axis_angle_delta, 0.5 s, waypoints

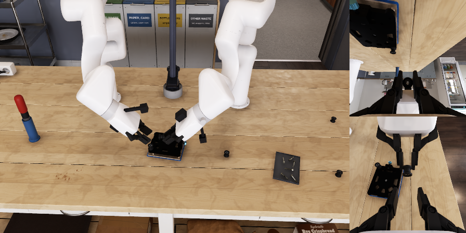R 501 -82 160, 0 71 -70, 100 0 0, 40. L 500 14 153, 0 -71 -70, 100 0 0, 21. Camera 1351 71 936, -78 -4 -63, -4 100 -1

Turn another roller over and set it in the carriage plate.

right position: 0.0 0.4 0.0; rotation: 0.00 -0.94 0.33 0.2
left position: 0.0 -0.3 0.0; rotation: -0.29 -0.78 -0.55 0.3; gripper: 1.0
